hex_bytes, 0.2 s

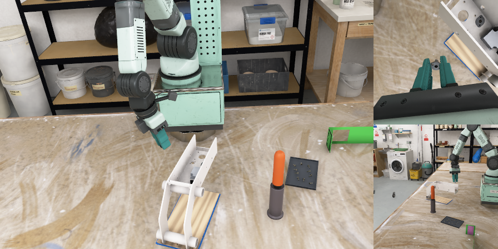R -123 639 911, 25 96 9, 57 -7 -82, 20. Camera 1579, -4 54 84, 100 8 0

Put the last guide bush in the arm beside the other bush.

8F694F777767651A7FFED
